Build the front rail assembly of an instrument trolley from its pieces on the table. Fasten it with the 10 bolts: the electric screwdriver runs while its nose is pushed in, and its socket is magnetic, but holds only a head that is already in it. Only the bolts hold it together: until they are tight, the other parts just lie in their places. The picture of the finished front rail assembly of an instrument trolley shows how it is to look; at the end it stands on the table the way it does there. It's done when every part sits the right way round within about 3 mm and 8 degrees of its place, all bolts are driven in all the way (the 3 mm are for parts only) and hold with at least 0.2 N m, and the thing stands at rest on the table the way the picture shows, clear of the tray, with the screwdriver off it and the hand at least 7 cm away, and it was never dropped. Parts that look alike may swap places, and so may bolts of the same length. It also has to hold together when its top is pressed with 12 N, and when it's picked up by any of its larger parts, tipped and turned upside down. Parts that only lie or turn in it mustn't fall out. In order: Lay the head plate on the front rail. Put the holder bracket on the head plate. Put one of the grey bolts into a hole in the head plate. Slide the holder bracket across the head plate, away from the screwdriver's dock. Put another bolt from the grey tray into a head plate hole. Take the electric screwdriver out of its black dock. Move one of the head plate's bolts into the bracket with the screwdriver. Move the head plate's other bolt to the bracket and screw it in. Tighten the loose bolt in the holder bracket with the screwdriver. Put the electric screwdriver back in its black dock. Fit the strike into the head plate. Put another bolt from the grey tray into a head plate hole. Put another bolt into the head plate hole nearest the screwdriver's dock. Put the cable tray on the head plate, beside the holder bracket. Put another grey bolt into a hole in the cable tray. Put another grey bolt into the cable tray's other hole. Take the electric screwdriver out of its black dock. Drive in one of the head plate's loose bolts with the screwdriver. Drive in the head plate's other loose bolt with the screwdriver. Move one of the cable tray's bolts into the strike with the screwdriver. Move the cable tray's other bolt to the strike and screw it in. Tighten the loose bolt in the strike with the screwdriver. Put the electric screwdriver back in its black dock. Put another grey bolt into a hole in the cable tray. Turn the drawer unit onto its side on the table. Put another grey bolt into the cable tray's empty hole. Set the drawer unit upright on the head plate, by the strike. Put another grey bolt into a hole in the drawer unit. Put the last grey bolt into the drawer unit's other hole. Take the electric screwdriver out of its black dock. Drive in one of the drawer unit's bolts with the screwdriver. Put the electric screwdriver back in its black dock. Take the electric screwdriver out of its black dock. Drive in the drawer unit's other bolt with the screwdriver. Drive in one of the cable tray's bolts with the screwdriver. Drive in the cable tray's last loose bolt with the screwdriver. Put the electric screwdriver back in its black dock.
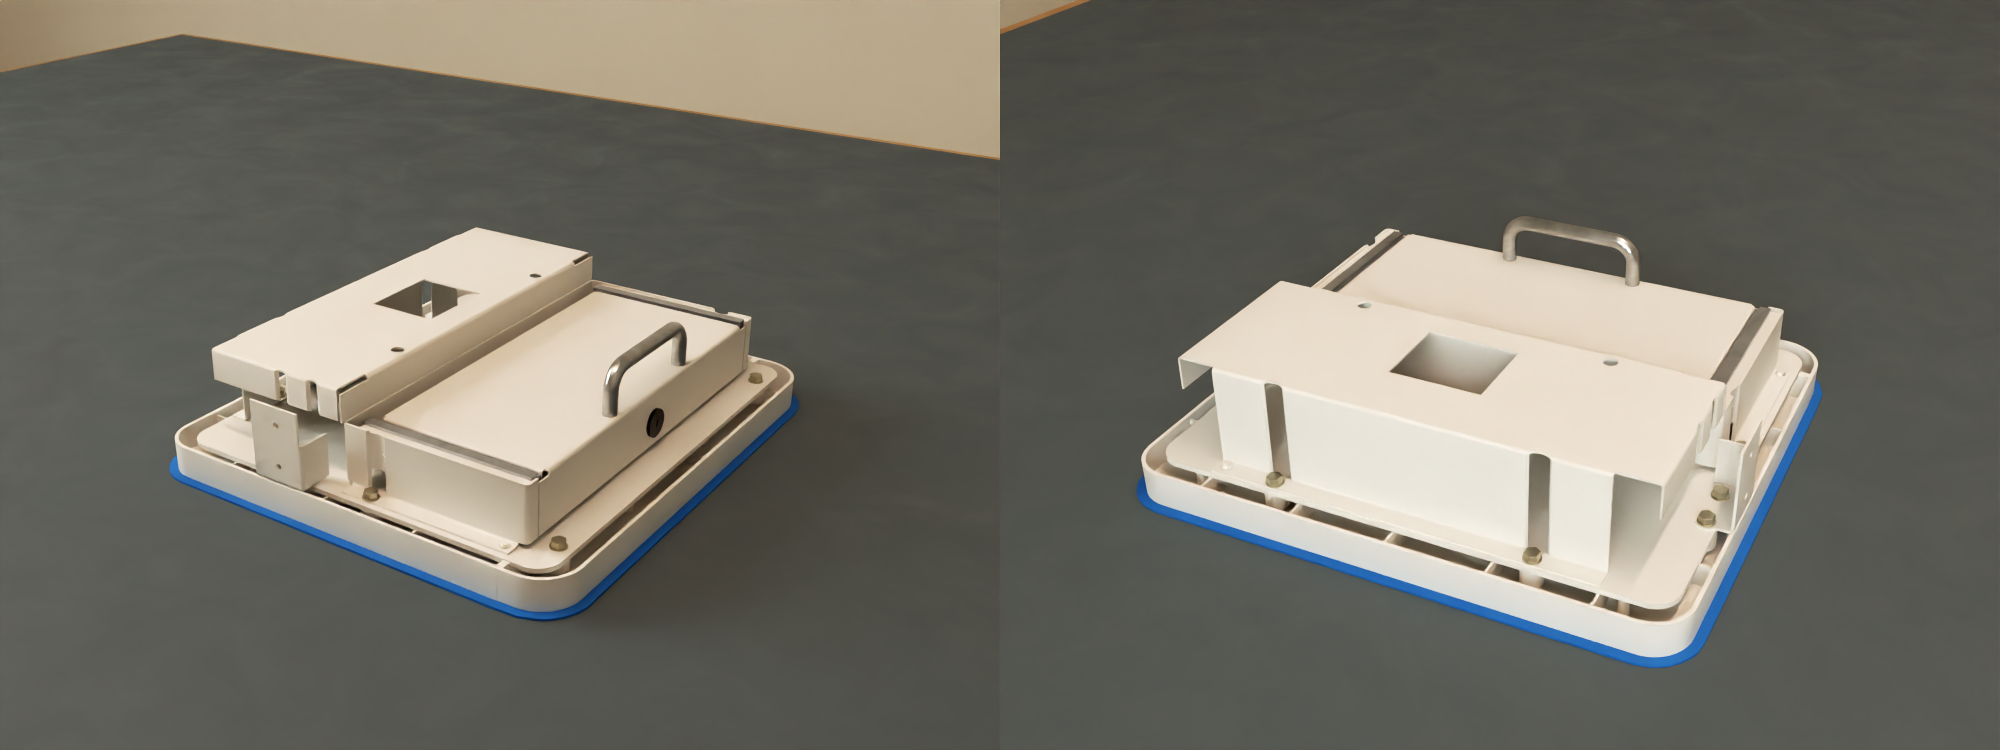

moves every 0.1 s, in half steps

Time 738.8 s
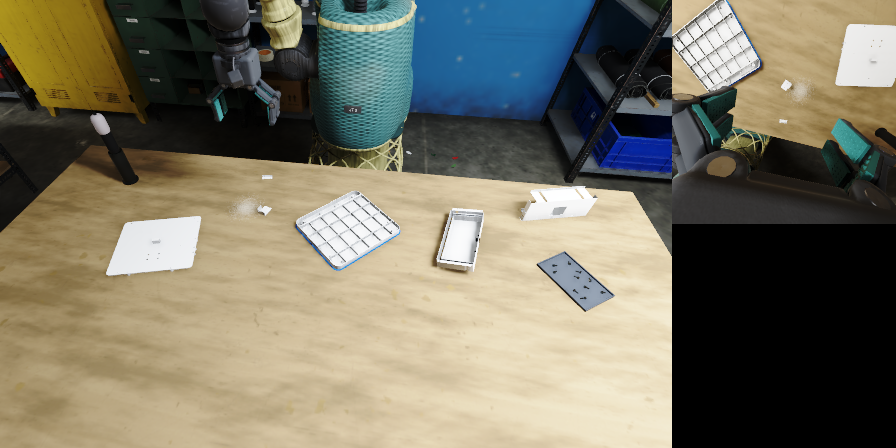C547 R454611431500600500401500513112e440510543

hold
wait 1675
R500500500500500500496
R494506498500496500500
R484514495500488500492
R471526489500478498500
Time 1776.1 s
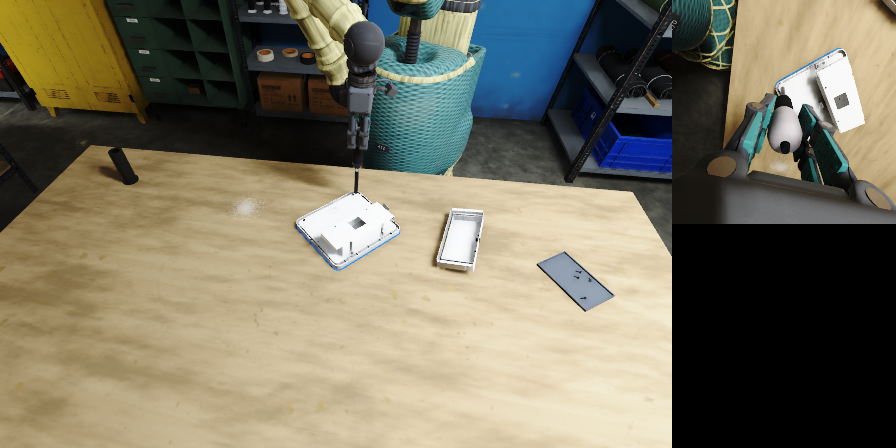C547 R518635446499600498487498401032e461552550

R490500498
R492500498
R494498498
hold
hold
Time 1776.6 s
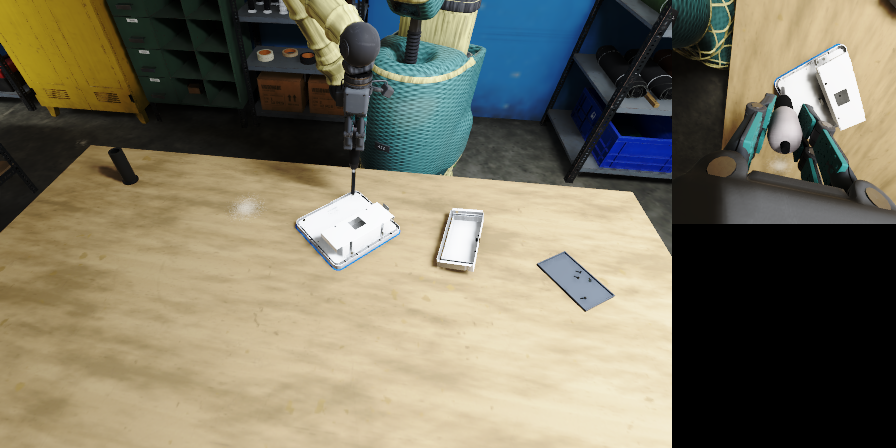C547 R516635446499600498487498401032e460553550

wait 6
R502500502
R502502502
R502500500
R502500498
R504500498
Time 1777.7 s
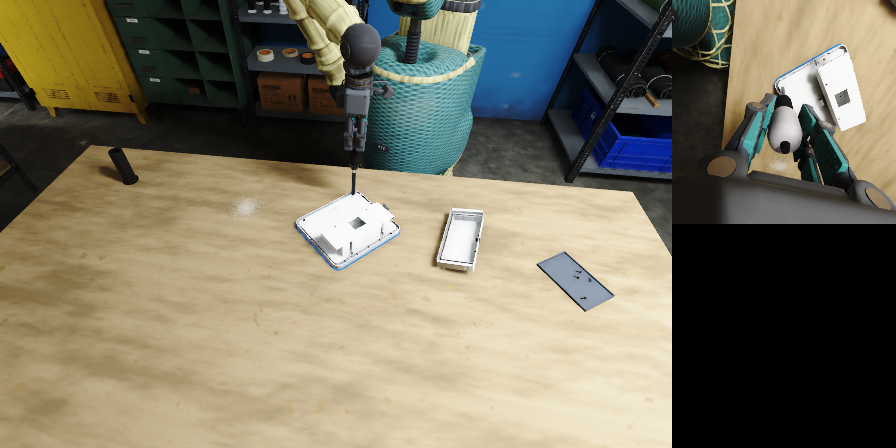C547 R517635446498600498487498401032e460553550

hold
hold
R502500498
hold
R502502496498496498500
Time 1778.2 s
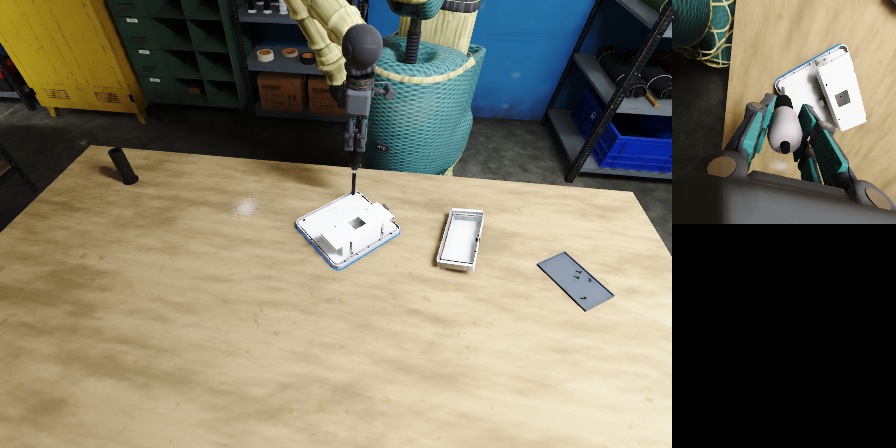C547 R517636445498600499487499401032e461552549

R500500498498484498500
R500500498498470498500
R500500498498464498500
R500500498498464498500
R500500498498466498500e462524490
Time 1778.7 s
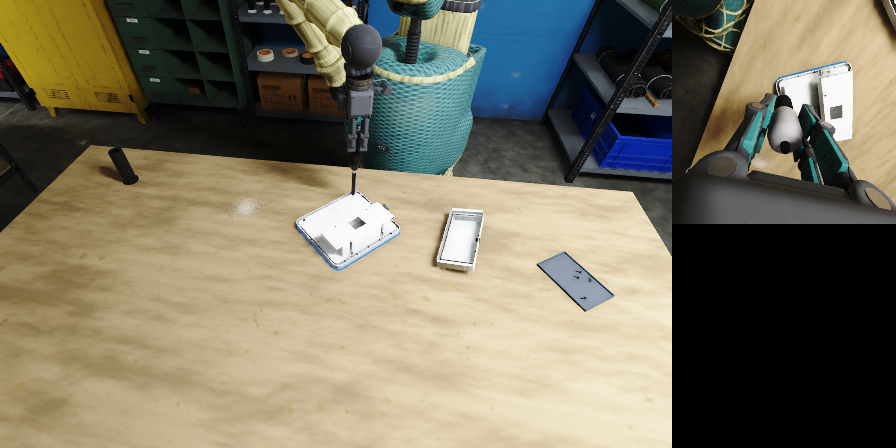C547 R517635445499600499516499401032e455556546

R500500500498466498500
R500500500498466498500
R500500500496464498500
R500500498498464498500
R500500498498466498500
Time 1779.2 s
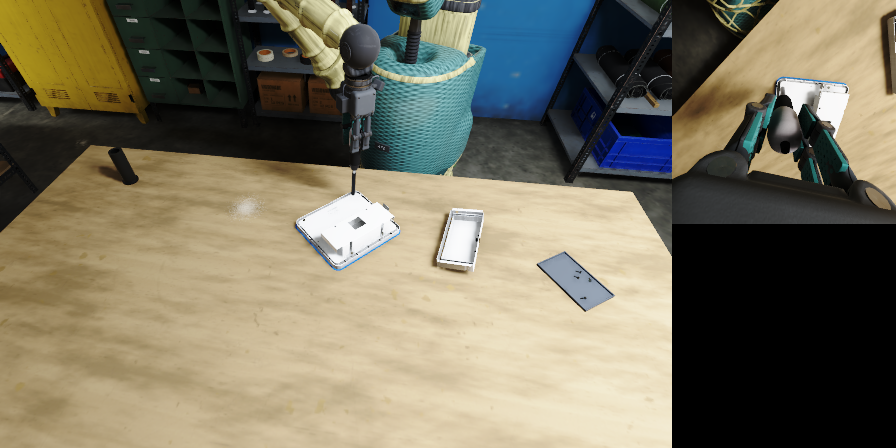C547 R517636445500600499547499412032e448562543

R502498498498466498500
R502498500498468500500
R500500500498482498500
R500500502
R500498504
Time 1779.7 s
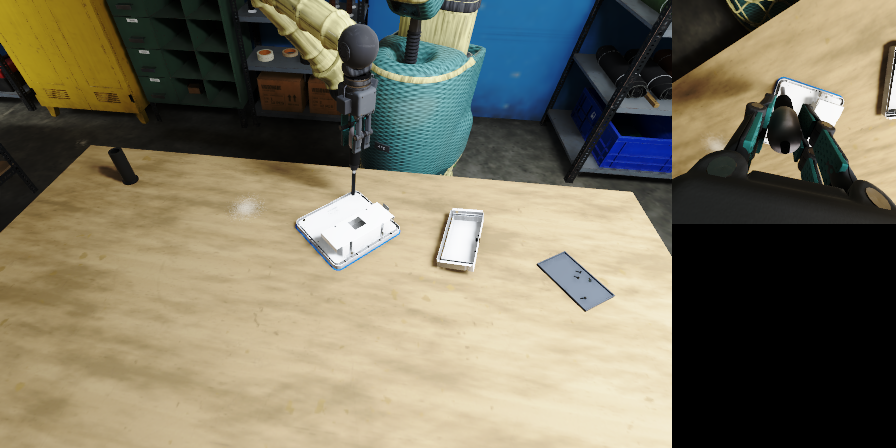C547 R517636446501600498562498422032e444565542

R500498504
R498498504
R498498504
R498498504
hold
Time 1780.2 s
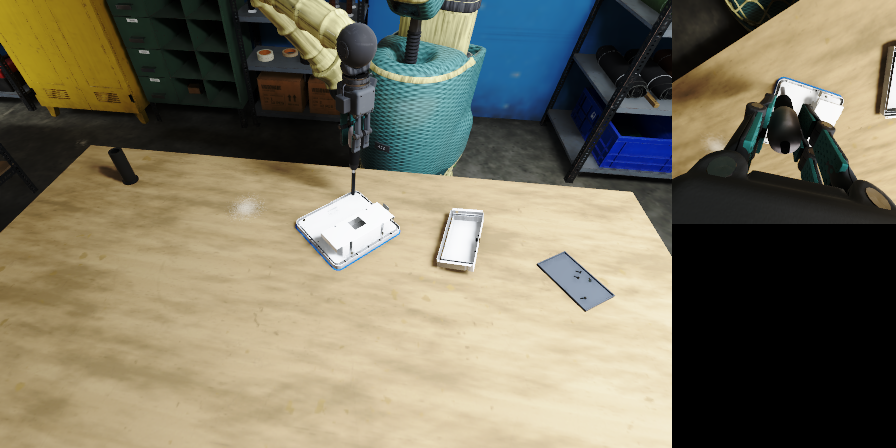C547 R516636446502600497562497422032e443565543

hold
hold
R502500500
hold
hold
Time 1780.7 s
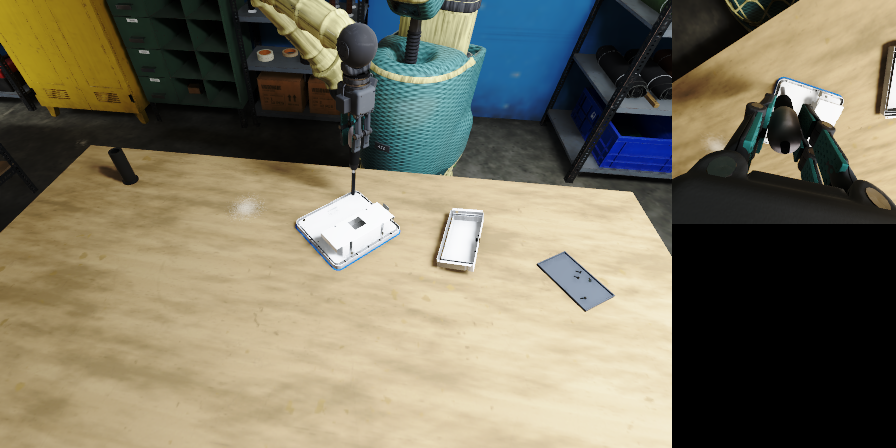C547 R516636446501600497562497421032e443565543

hold
R500500500
hold
hold
hold
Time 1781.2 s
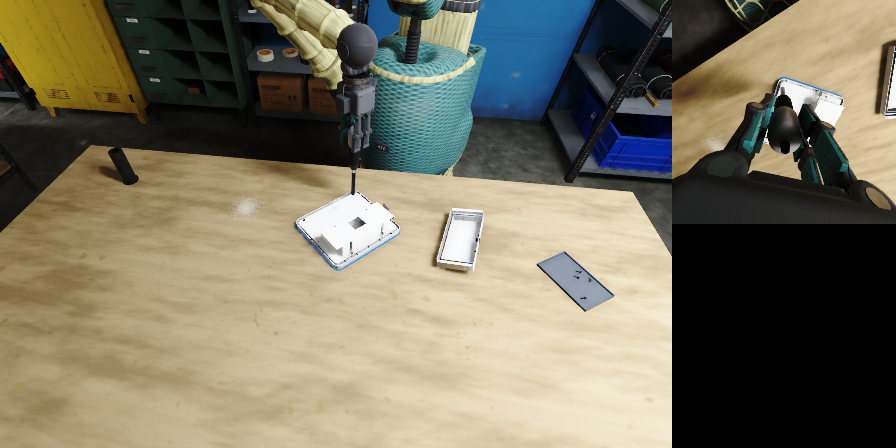C547 R516636446501600497562497421032e443565543

hold
hold
hold
R500498502
hold
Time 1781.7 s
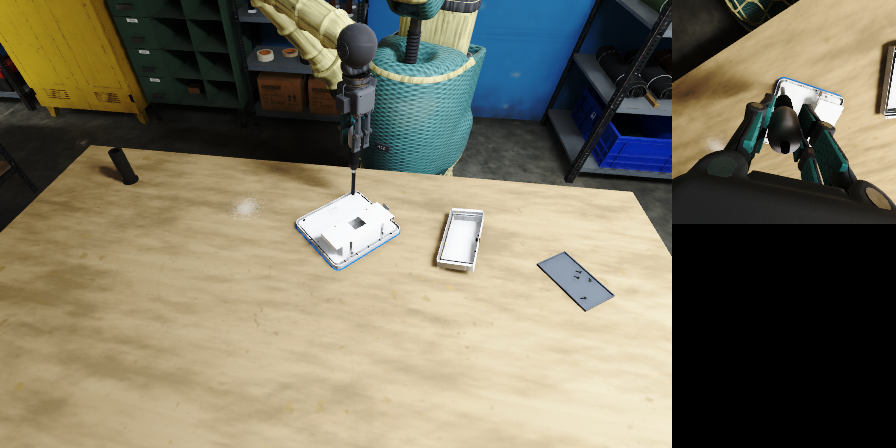C547 R516636446501600497562497421032e443565543

R500498504
R500498502
hold
R500500500
R502500500
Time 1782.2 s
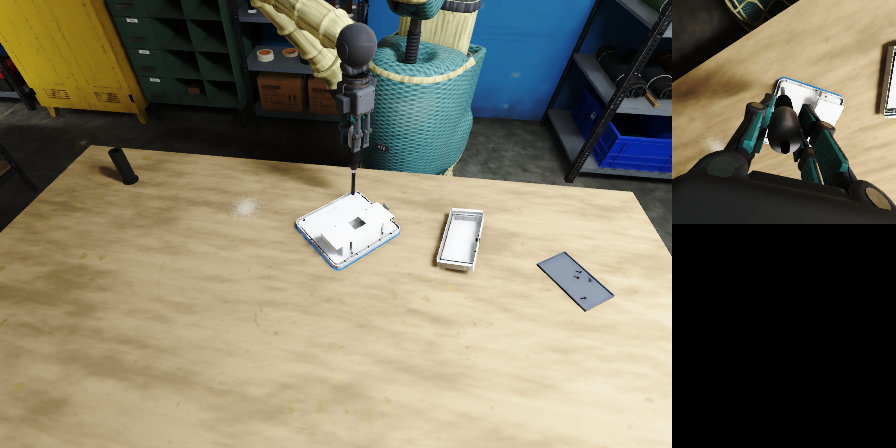C547 R516636446502600497562497421032e443565543

hold
hold
R500500500
hold
hold
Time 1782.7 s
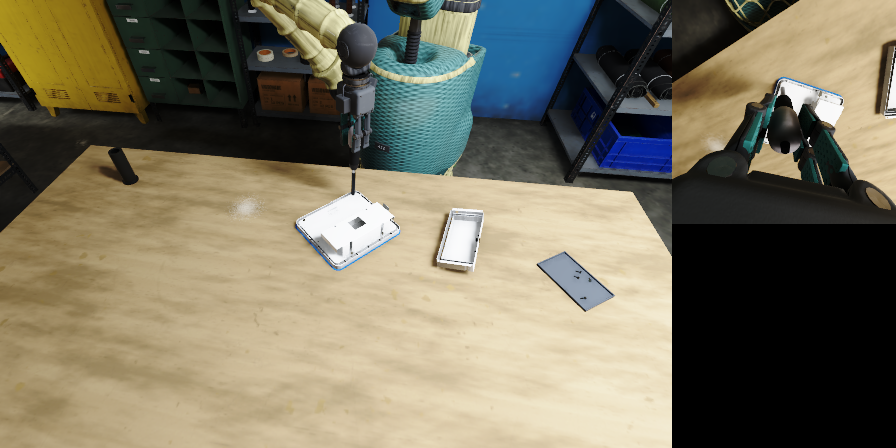C547 R516636446501600497562497421032e443565543

hold
hold
hold
hold
hold
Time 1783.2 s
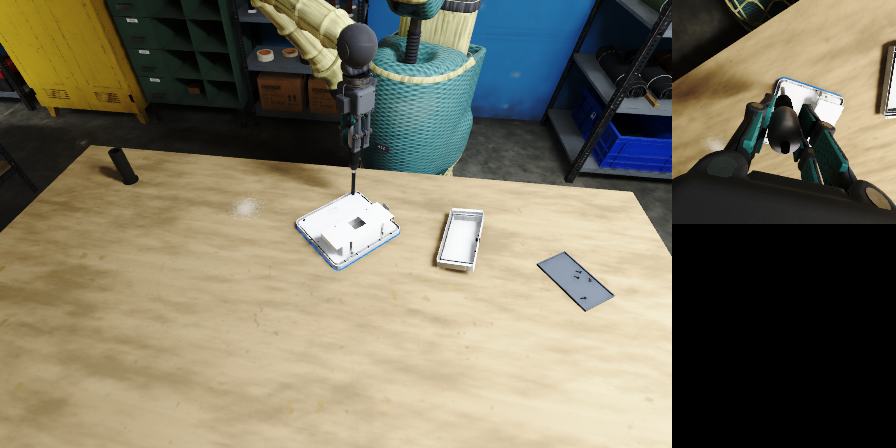C547 R516636446501600497562497421032e443565543

hold
R500500502
R498498504
hold
R498498502
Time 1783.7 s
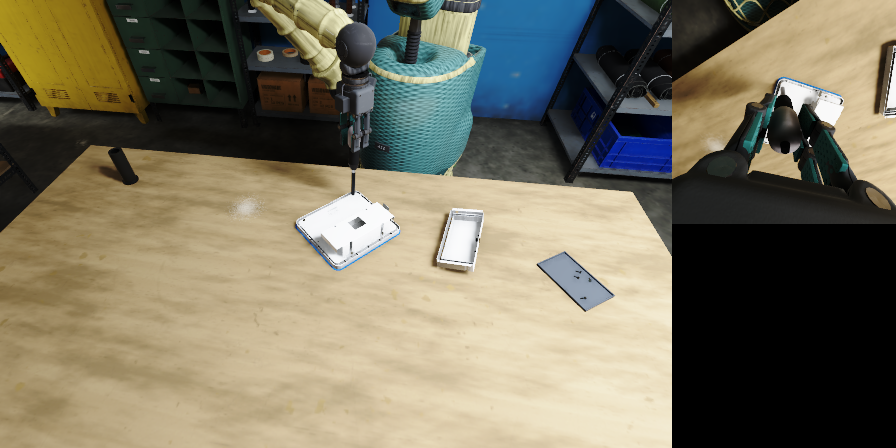C547 R516636447502600497562496422032e442565544

hold
hold
hold
R500498498
R502498498
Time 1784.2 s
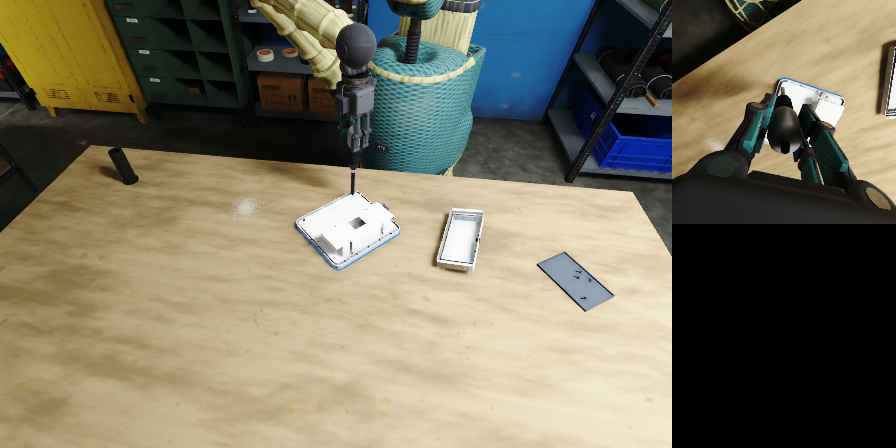C547 R516636446502600498562497421032e443565543

hold
hold
hold
hold
hold
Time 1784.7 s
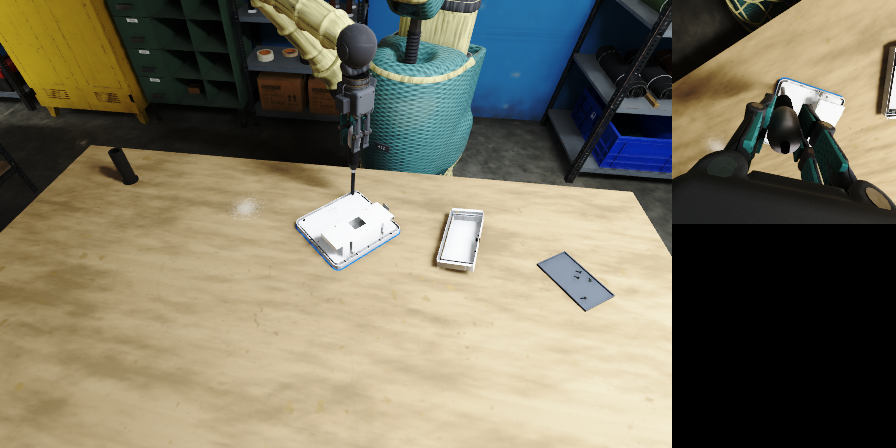C547 R516636446501600498562498421032e443565543

hold
hold
hold
hold
hold
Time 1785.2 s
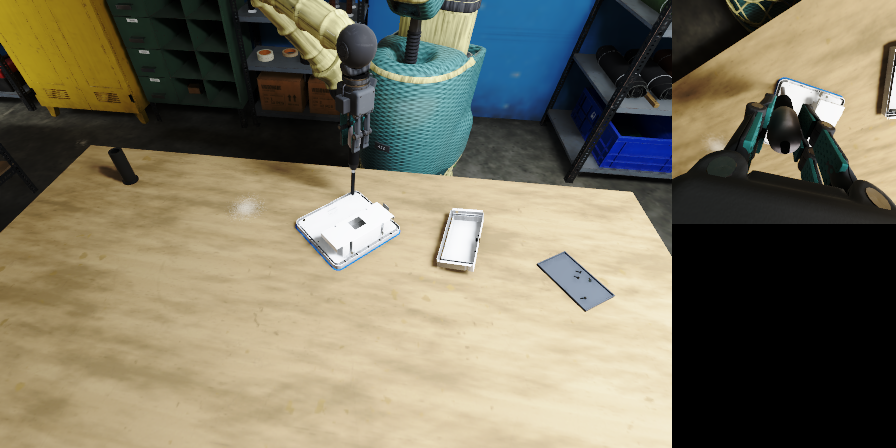C547 R516636446501600498562498421032e443565543

R502498500
hold
hold
hold
hold
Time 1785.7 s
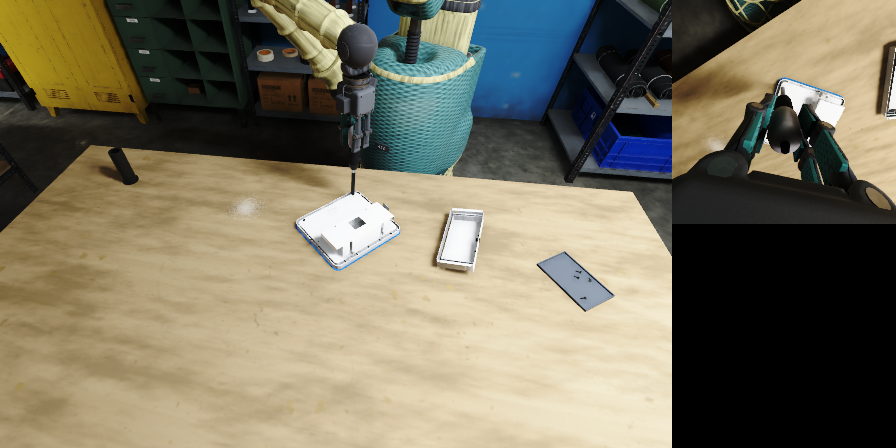C547 R516636446501600498562498421032e443565543

hold
hold
hold
hold
hold
